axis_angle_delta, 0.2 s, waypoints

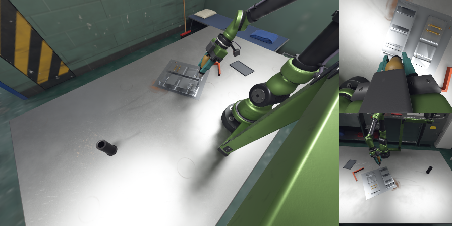R 301 -11 156, 28 35 -90, 82 -57 3, 37. Camera 31 455 531, 39 -35 -85, -66 -75 0

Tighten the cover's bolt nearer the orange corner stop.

position: 0.0 0.0 -0.3; gripper: 2.7
